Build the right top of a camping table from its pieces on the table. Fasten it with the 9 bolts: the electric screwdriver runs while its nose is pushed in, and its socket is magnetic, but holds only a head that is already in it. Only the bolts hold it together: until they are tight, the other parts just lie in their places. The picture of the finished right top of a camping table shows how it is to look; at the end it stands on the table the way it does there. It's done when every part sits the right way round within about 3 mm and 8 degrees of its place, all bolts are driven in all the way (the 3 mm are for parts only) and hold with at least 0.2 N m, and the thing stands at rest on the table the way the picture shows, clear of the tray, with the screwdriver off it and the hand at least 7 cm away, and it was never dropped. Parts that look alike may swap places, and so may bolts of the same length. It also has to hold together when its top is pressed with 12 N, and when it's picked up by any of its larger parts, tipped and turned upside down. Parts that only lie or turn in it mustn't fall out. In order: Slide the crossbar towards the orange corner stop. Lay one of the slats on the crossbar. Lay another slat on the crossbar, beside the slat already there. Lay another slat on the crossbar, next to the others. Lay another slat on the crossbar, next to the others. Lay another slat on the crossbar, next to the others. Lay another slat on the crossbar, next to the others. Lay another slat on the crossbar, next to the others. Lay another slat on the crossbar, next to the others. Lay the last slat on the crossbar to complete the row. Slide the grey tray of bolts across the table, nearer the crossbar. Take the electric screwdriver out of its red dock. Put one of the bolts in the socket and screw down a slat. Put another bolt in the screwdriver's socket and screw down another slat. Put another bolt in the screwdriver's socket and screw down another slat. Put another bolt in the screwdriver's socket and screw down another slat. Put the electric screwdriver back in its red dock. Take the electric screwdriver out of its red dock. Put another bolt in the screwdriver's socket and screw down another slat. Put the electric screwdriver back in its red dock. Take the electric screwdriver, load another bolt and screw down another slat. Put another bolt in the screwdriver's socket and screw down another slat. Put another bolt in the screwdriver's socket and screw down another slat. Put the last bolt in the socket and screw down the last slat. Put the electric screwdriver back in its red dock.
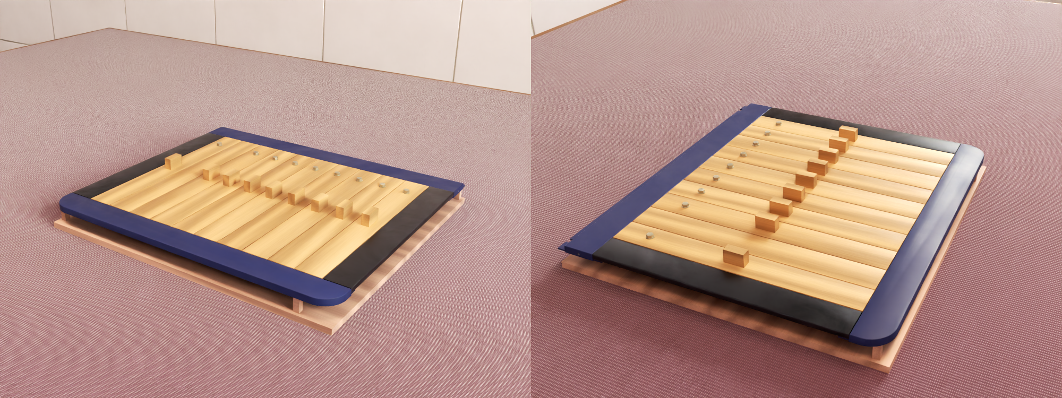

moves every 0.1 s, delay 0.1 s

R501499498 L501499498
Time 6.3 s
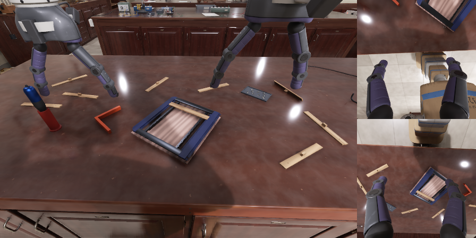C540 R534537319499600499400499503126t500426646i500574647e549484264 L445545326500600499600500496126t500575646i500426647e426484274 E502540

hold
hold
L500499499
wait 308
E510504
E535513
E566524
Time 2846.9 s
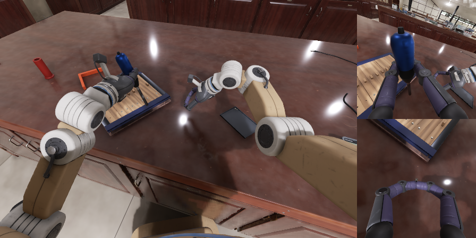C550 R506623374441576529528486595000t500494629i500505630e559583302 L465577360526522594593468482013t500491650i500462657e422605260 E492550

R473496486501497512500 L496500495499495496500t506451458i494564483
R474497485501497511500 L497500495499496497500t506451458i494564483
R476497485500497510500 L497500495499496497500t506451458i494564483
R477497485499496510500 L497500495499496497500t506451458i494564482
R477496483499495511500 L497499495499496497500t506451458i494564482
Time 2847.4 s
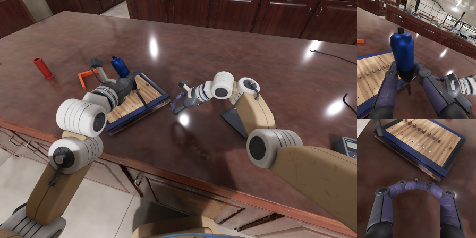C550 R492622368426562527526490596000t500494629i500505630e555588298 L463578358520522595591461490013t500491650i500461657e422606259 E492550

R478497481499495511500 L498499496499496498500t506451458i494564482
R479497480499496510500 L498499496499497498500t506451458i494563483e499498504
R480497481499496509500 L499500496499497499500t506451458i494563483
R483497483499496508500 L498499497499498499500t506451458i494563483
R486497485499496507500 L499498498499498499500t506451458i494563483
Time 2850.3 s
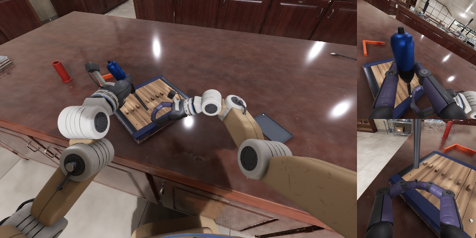C550 R475620353409540513514499599000t500494629i500505630e551592292 L461579356514524596589455498013t500491650i500462657e425605259 E492550

L503497498t506451458i494564482
Lt506451458i494564482
Lt506451458i494564482
Lt506451458i494564482
Lt506451458i494564482
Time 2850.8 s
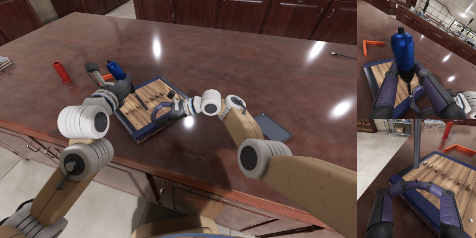C550 R474620354409540513514499599000t500494629i500505630e549591293 L461579356514524596589455499013t500491650i500462657e423605260 E492550

Lt506451458i494564482
Lt506451458i494564482
Lt506451458i494564482
Lt506451458i494564482
Lt506451458i494564482
Lt506451458i494564482
Lt506451458i494564483
Lt506451458i494563483
Lt506451458i494564483
Lt506451458i494564482
Lt506451458i494564482
Lt506451458i494564482
Lt506451458i494564482
Lt506451458i494563483
Lt506451458i494563483
Lt506451458i494563483
Lt506451458i494563483
Lt506451458i494563483
Lt506451458i494563483
Lt506451458i494563483
Lt506451458i494563483
Lt506451458i494563483
Lt506451458i494563483
Lt506451458i494563483
Lt506451458i494563483
Lt506451458i494563483
Lt506451458i494563483
Lt506451458i494563483
Lt506451458i494563483
Lt506451458i494563483
Lt506451458i494563483
Lt506451458i494563483
Lt506451458i494563483
Lt506451458i494563483
Lt506451458i494563483
Lt506451458i494563483
Lt506451458i494563483
Lt506451458i494563483
Lt506451458i494563483
Lt506451458i494563483
Lt506451458i494563484
Lt506451458i494563484
Lt506451458i494563484
Lt506451458i494564483
Lt506451458i494565483
Lt506451458i494565483
Lt506451458i494564483
Lt506451458i494565482
Lt506451458i494565482
Lt506451458i494565482
Lt506451458i494565482
Lt506451458i494565482
R500499499 Lt506451458i494565482
R501500499 Lt506451458i494565482
R501501498 Lt506451458i494565482
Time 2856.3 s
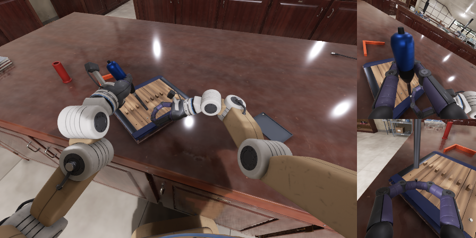C550 R474620354409540513514499599000t500494629i500505630e549591293 L461579356514524596589455499013t500491650i500461657e423605260 E492550

R501502498 L501498498t506451458i494565482
R500503498 L501499498t506451458i494565482
R501504499 L502501498t506451458i494565481
R501505498 L503504498t506451458i494565481
R501504498 L504506498500500501500t506451458i494565481
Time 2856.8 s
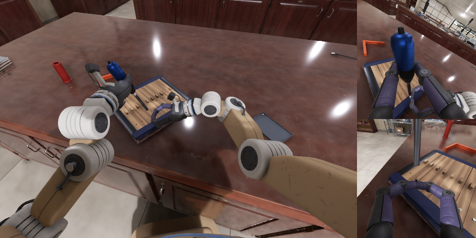C550 R474622354409540513514499599000t500494629i500505630e550592293 L461580356514524596589455499013t500491650i500462657e423605260 E492550

R501505498 L504508498t506451457i494564481
R501506498 L504510498t506451458i494564482
R500507498 L504512498t506451458i494564482
R500507498 L503513498499500501500t506451458i494564482
R500506498 L502512498t506451458i494564482
